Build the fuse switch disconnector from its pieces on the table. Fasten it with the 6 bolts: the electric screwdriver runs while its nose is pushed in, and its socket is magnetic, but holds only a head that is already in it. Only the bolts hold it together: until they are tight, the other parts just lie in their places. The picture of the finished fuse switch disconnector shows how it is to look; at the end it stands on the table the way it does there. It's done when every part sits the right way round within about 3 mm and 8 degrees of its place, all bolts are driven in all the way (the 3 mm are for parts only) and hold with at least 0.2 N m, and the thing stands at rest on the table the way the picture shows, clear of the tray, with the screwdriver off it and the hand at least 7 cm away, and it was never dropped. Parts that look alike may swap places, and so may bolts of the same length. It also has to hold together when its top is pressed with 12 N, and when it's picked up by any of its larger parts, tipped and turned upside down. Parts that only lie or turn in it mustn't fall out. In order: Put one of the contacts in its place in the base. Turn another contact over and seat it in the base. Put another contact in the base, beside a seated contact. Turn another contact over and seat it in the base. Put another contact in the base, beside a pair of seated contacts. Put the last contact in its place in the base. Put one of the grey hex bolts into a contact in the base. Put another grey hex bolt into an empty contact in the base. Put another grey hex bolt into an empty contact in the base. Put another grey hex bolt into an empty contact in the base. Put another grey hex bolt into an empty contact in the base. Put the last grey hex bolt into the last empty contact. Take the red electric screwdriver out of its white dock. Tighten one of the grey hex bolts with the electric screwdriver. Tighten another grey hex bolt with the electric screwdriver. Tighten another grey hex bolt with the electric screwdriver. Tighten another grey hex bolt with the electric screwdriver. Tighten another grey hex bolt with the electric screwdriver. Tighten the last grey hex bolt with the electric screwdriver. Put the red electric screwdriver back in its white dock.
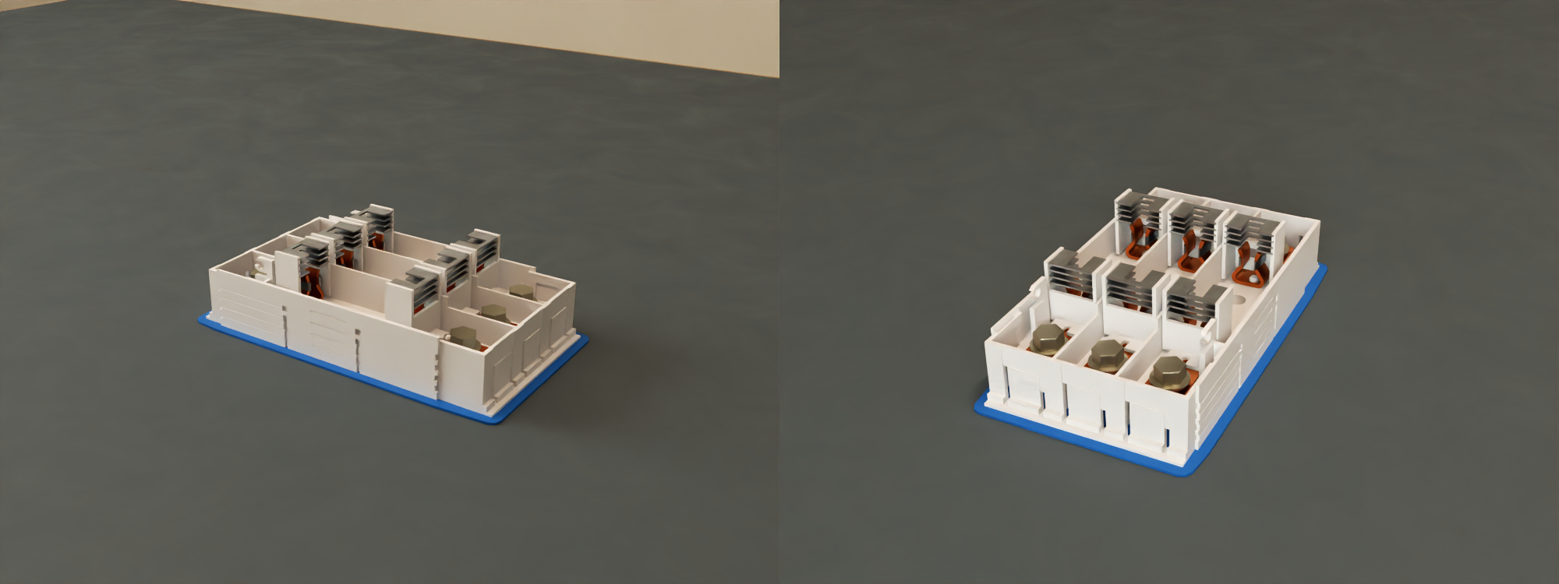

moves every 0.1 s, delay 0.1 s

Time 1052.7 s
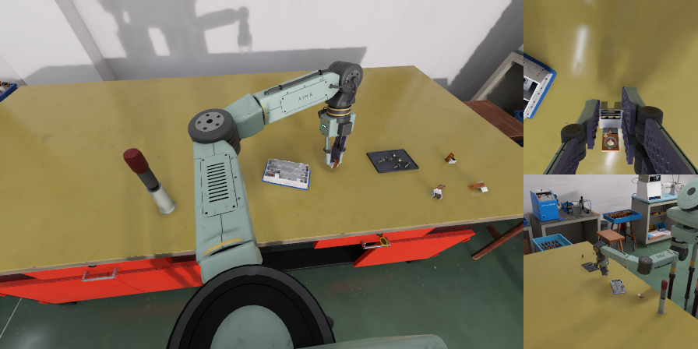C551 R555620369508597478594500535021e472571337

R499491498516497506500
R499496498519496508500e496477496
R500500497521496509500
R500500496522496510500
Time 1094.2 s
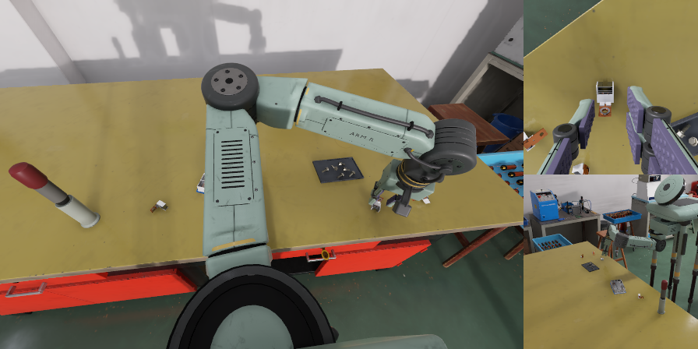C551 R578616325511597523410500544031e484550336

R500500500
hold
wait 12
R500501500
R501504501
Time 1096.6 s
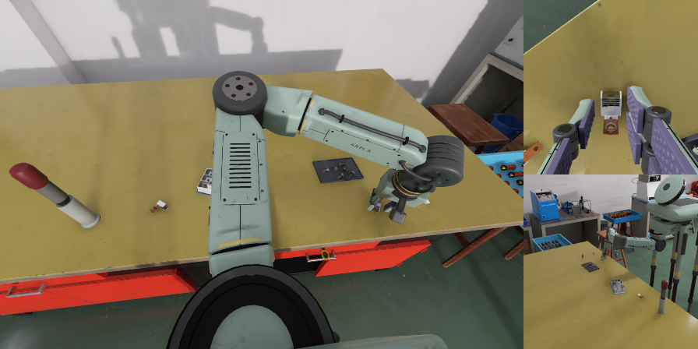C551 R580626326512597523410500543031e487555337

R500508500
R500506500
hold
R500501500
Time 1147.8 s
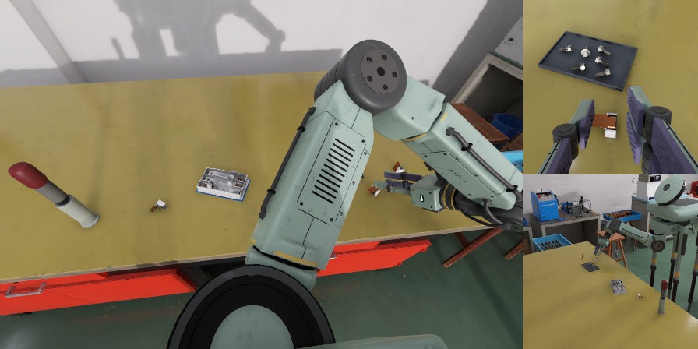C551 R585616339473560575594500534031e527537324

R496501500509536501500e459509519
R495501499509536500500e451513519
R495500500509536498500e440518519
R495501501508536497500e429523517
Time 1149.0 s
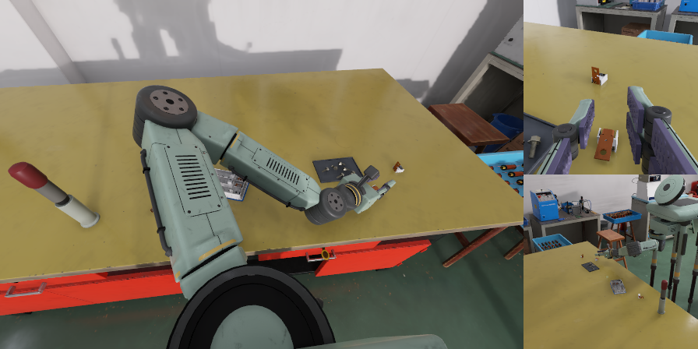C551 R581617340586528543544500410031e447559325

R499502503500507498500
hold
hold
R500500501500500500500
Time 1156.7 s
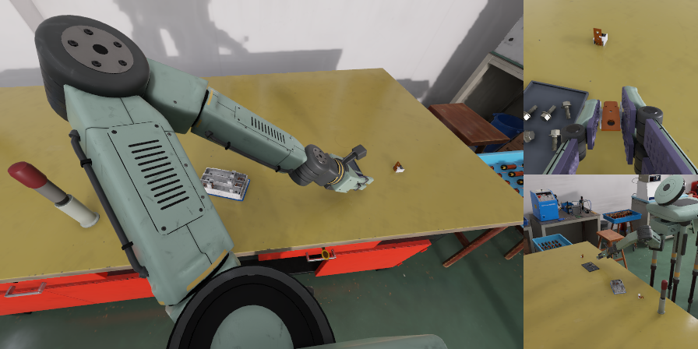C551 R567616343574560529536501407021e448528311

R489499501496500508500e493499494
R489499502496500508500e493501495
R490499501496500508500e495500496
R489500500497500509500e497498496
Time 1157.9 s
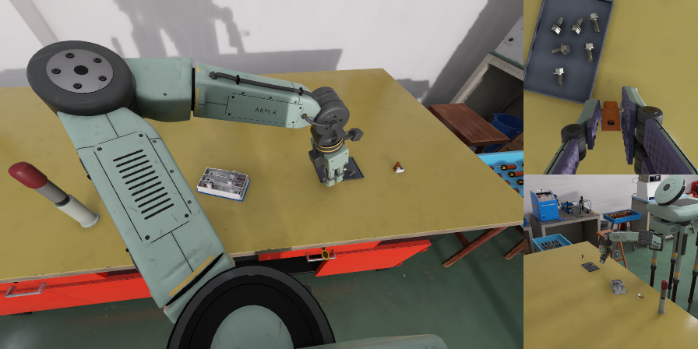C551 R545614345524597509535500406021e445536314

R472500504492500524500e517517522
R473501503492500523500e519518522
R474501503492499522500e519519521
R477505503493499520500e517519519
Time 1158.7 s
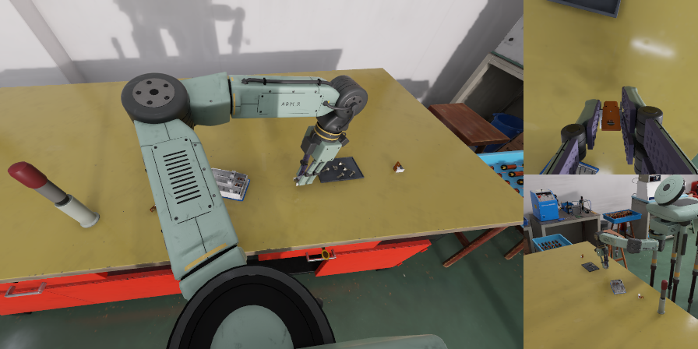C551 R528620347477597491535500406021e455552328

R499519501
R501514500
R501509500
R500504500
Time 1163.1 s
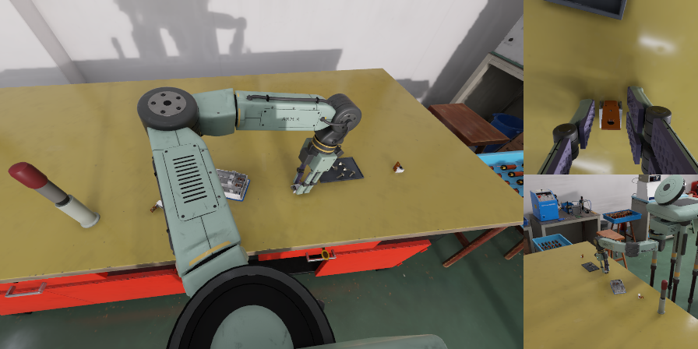C551 R528627347475596490535499406031e456556329

R499482500
R500478500500496500500
R500478500500492500500e501487497
R500482500500484500500
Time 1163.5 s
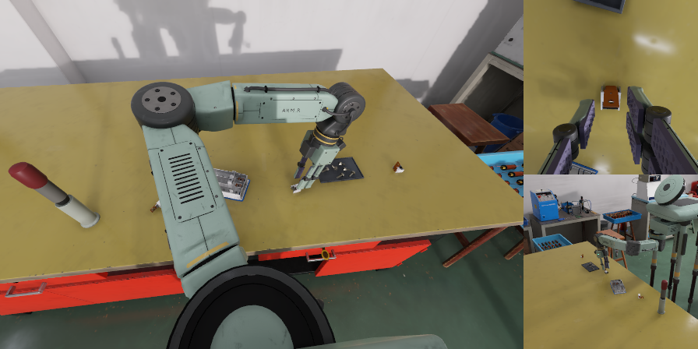C551 R527619347476596489540500408031e456553328

R499488500500476500500
R498494501500468500500e495495495
R497498501500463500500
R497500500500461500500e490496493
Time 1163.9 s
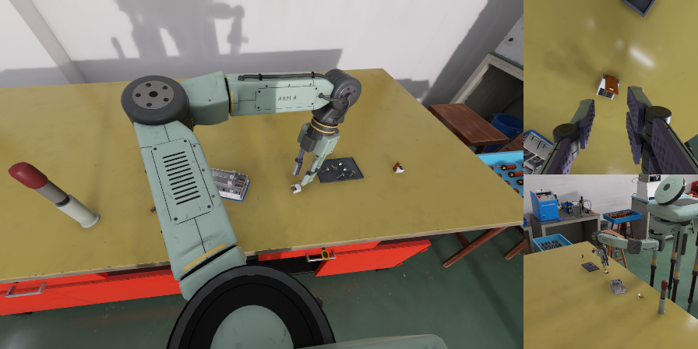C551 R527615348483597480574500433031e453550326

R497500500500461500500
R496500500500460500500e486494489
R496500500500460500500
R496500499500460500500e483492486
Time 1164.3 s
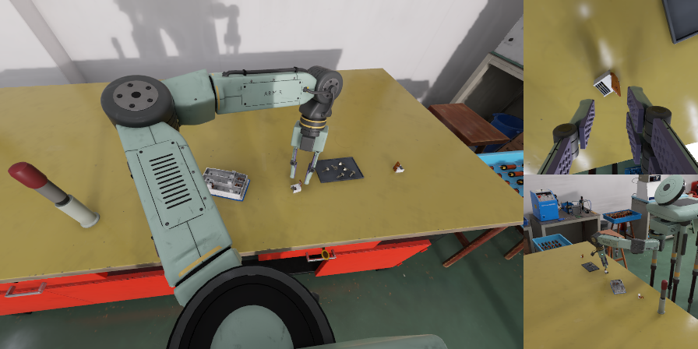C551 R525616347494597475597500475031e449549323

R496500499500459500500
R496501499500460500500e478507487
R496501499500460500500
R497501499500460500500e481498483
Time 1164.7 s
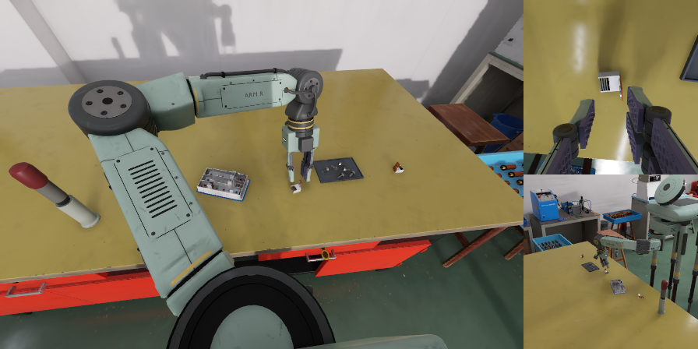C551 R524616347510597476592500538031e439549316

R497500499500460500500e482494481
R497500498500460500500e480502482
R497500498500461500500
R497500498500460500500e484499482
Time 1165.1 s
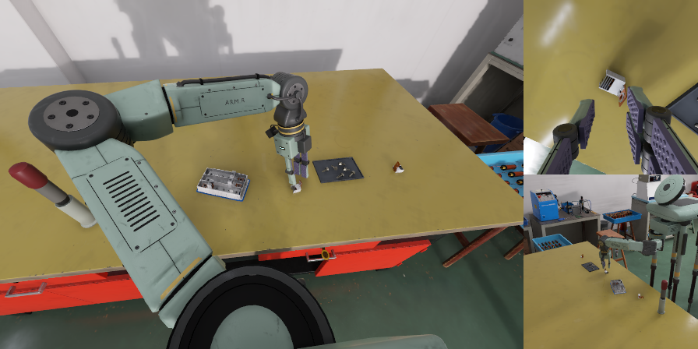C551 R522616346522597485557500582031e432548309

R497500497500460500500e485499482
R497500497500461500500e486503484
R498500498500460500500e488500486
R498500498500463500500
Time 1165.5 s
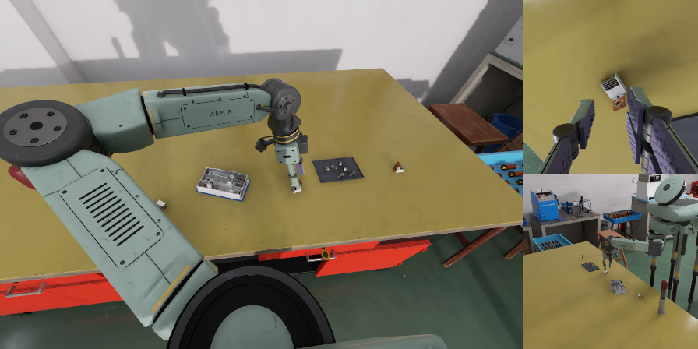C551 R521616345526597499505499600031e426548302

R499500498499468500500e494500492
R499500498499476500500
R500499500500484500500e498501498
R499499500500492500500
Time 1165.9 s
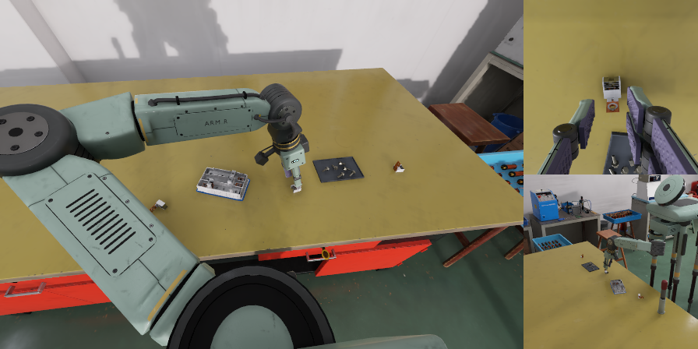C551 R521615345525597508471500596031e425547300

R500500500500497500500
hold
hold
hold
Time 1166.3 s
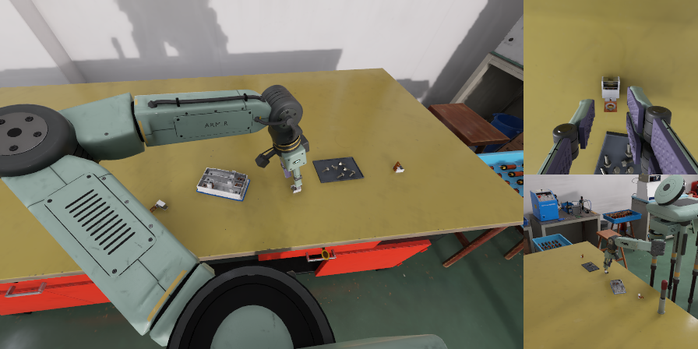C551 R521616345524597509466500594031e425547300

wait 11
R500502500
R500505500
R500509500
R500512500
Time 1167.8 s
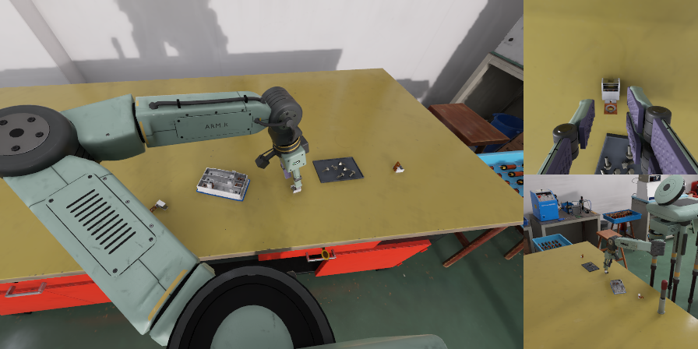C551 R521618345524597509466500594031e425548300

R500515500
R500516500
R499514500e500504502
R499512500
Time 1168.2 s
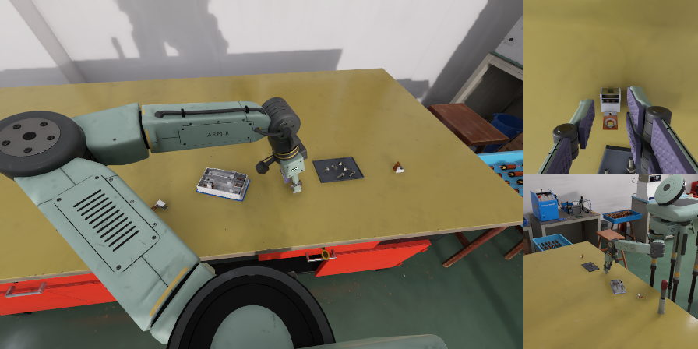C551 R521624345524597509466500594031e425551302

R500510501
R500509500
R500507500
R500505500
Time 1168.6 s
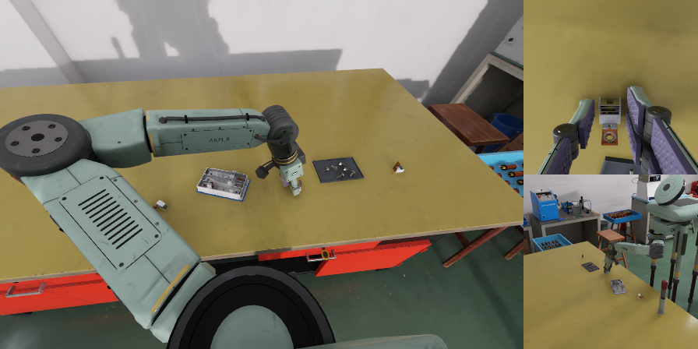C551 R521628345525597509466500594031e425552302

R500503500
hold
hold
R500500500500500500480
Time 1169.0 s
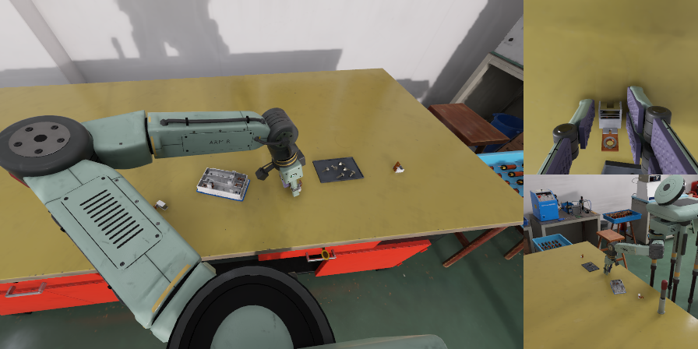C551 R521628345524597509466500594031e425553303

hold
hold
hold
hold
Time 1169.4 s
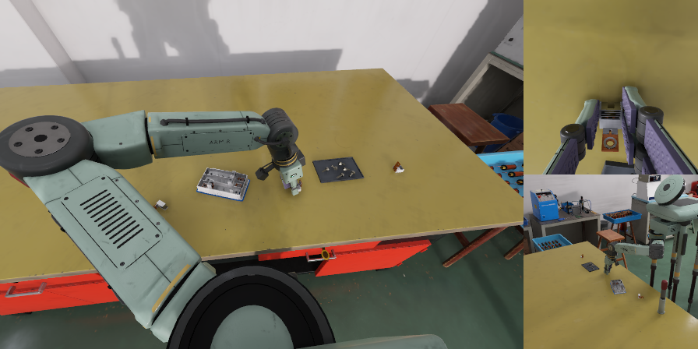C551 R521628345524597509466500594021e425553303

hold
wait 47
R500499500
R500495500
R500491500
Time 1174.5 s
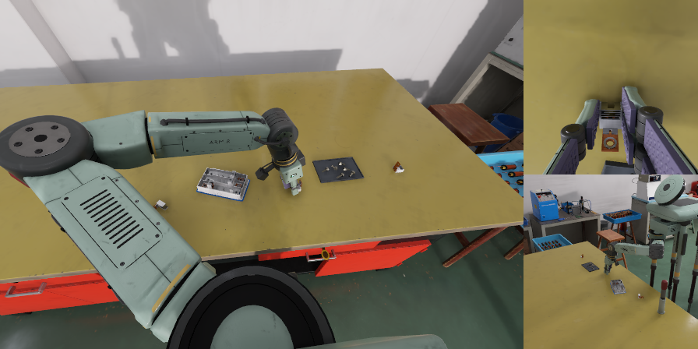C551 R521628345524597509466500594021e425552302

R500485500e500491496
R500481500
R500477500499501501500
R499478502498502504500
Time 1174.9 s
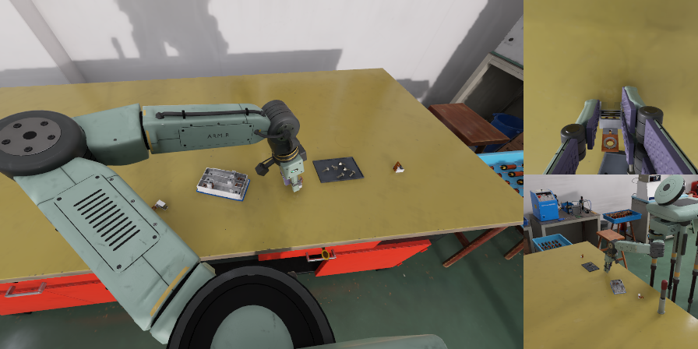C551 R521621345524597509466500594021e425549301

R497483505497505508500e511495512
R495488507497508512500e516499520
R493493509496511516500
R492497510496513520500e529497529
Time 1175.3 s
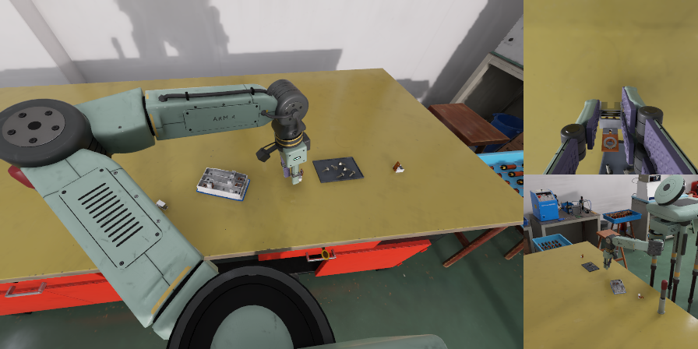C551 R519615347513599504475500597021e431547308

R492500511496514521500e531499530
R491500511497514522500
R491500510499514522500
R491501509500514522500
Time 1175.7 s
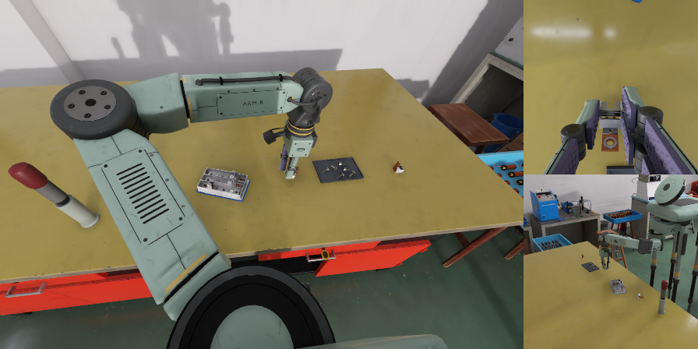C551 R515615351483599499494500600021e444544318

R491501510501514522500
R491501510502514522500
R491501510503514522500e533487511
R491501509504514521500
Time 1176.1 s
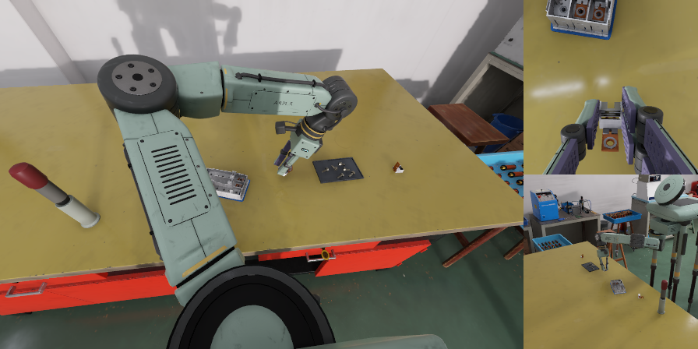C551 R512615355455589506514500599021e458540324

R491501509505514521500
R491502509506515521500
R490503509507514521500
R489503508508514520500
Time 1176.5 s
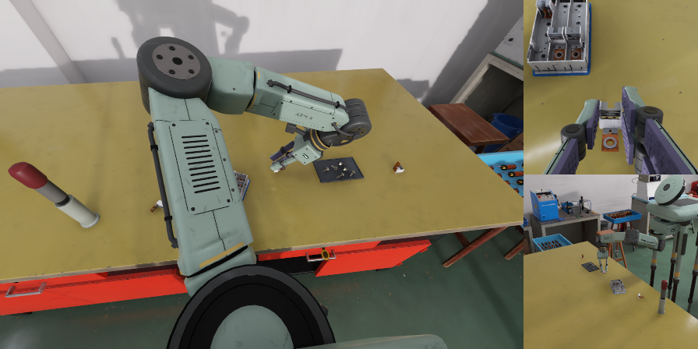C551 R508616359434571524533500594021e468537327

R489503507509514520500e523496505
R489503507509514519500
R489503507510514518500
R489505507510513516500
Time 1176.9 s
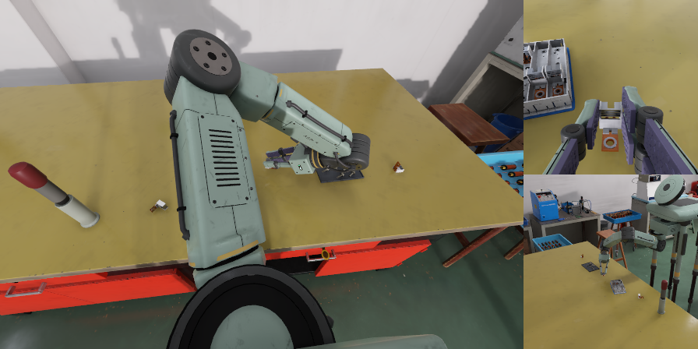C551 R503617362424547545551500586021e477537329

R491509505509511513500
R494513503507508509500
R497515502504504505500
R498515501502502503500
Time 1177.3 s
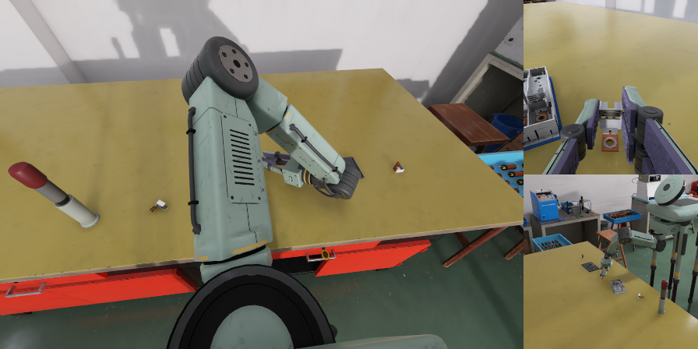C551 R500621364425528560563499578021e482541332

R499512500
R500509500500500500500
hold
hold
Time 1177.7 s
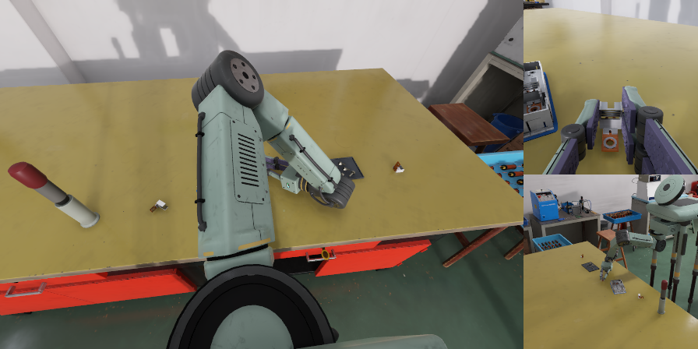C551 R500625365425526561563500577021e483545334

hold
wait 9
R500501500
R500502500500500499500
R500503500501500499500
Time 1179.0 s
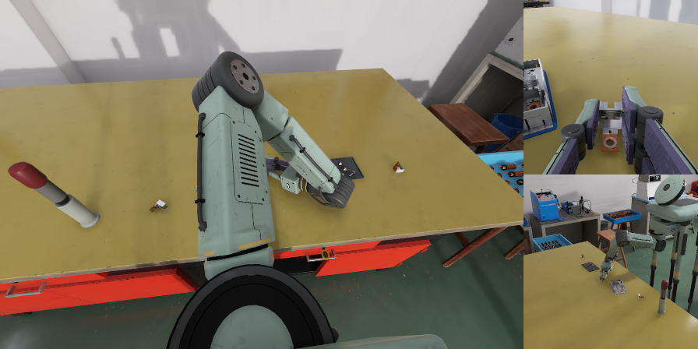C551 R500626365425526561563500578021e483545334

R500503500501500499500
R500503500
R500502500e503499500
R500502500
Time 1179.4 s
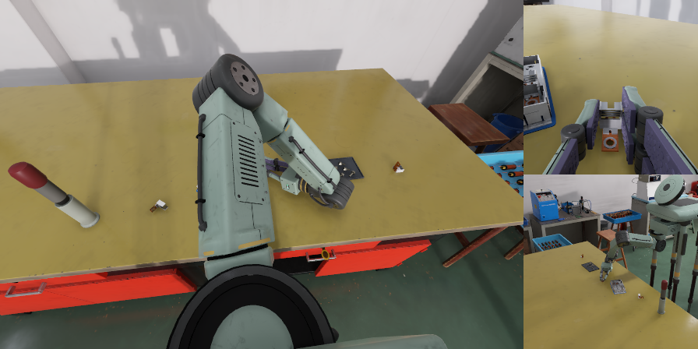C551 R500627365426527561563498578021e483546334

R500502500
R500500500
hold
hold
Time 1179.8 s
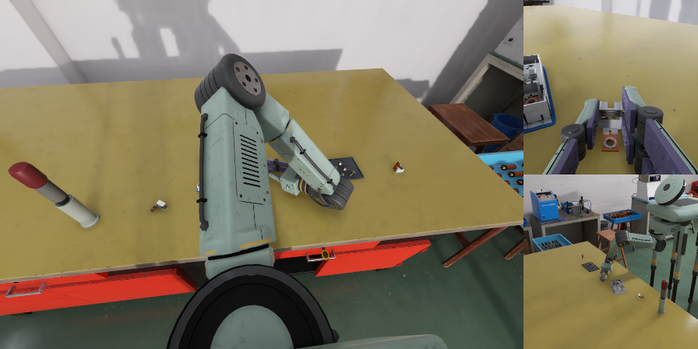C551 R500627365426526561563498578021e483546334

hold
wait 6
R500500500500500500515
R500500500500500500510
hold
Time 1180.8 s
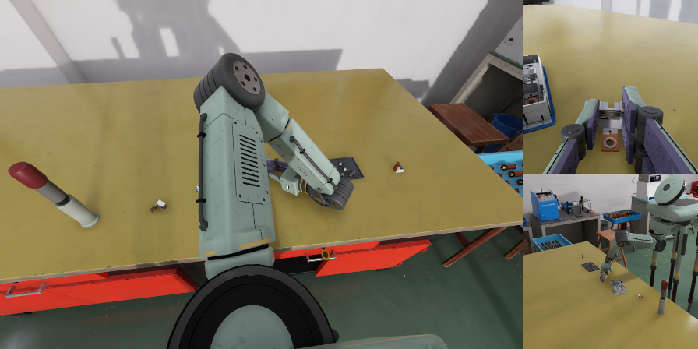C551 R500627365426527561563498578026e483546334

hold
hold
R500498500
R500494500
R500489500500499499500
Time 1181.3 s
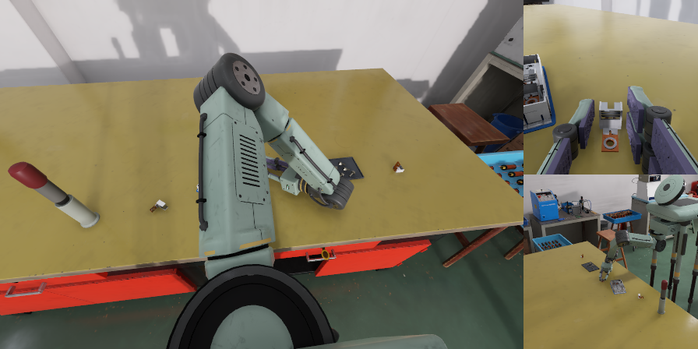C551 R500626365426527561563498577031e483545334

R501485500499498498500
R501483501497494496500
R501484502495490493500
R500488503494485489500
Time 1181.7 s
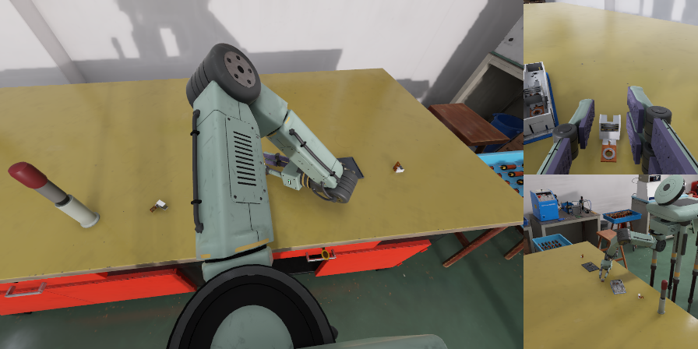C551 R500620365423532556559498581031e479540331

R500493503493481486491
R499497503493478484500e484500496
R499498504494478483500
R499497504496477481500
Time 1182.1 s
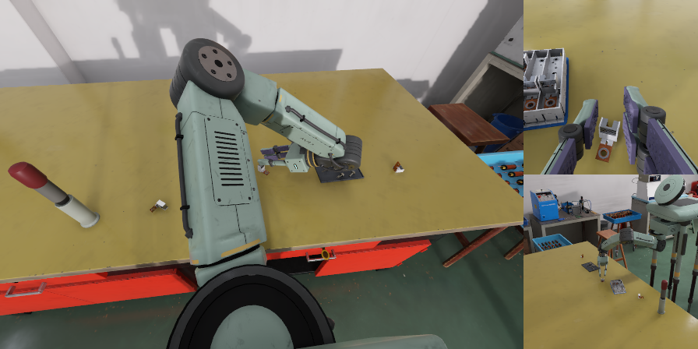C551 R500618366420552531534497594022e473539329

R499497503497477481500
R498499502498478481500
R497499502499478481500e477504494
R497498502501478481500
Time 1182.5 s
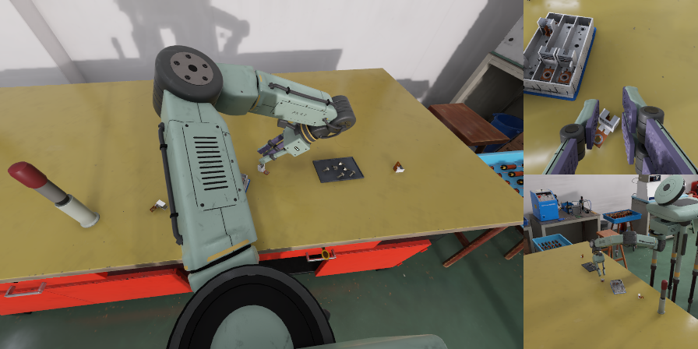C551 R500617367432573504502497600022e463542328

R498498502502478481500
R497499501503478482500
R497499502505478482500e471504485
R497499501507478482500
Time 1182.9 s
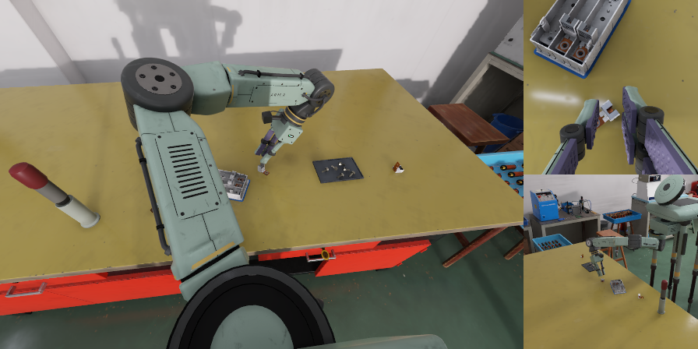C551 R498616368455588488469497595022e452544323

R497499500508478482500
R497499499509478483500e466503478
R497499499510478484500
R498499499510480486500
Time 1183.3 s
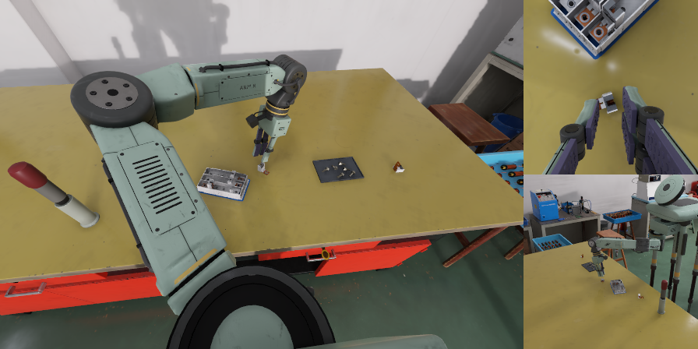C551 R497616368482598489441498581022e439546314

R497501498509483488500
R498500499507487491500e481502481
R499500499505491494500
R500500500
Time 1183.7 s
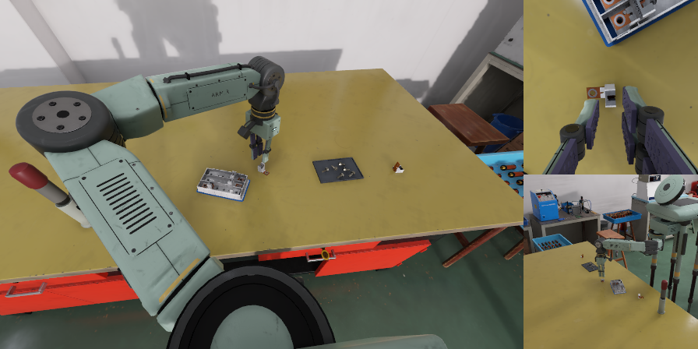C551 R497616367499600499424500565022e431547307

R499500500501499499500
hold
R500500500
hold
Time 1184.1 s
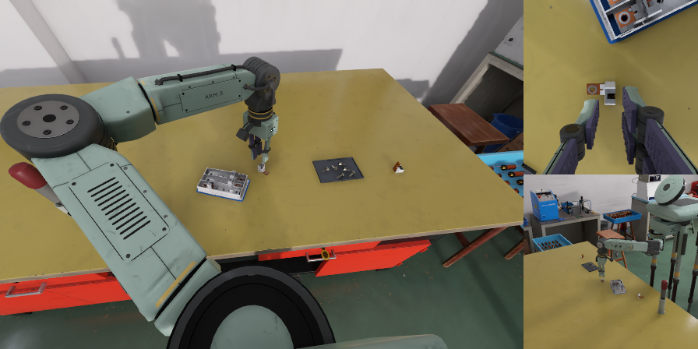C551 R496616367500600500423500563022e430547306

hold
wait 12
R500501500
R500504500
R500507500
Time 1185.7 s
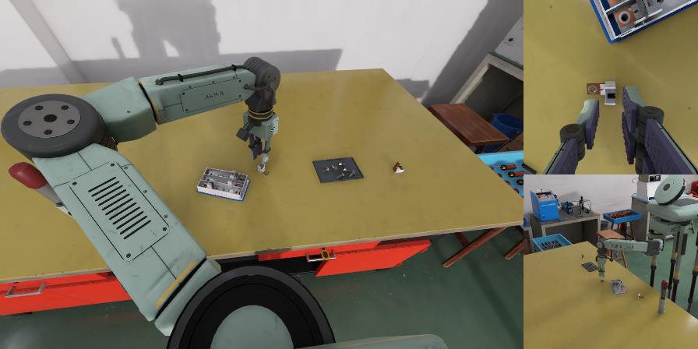C551 R496616367500600500423500564022e430547306

R501511500
R501514499
R501516499
R500516500e500504501
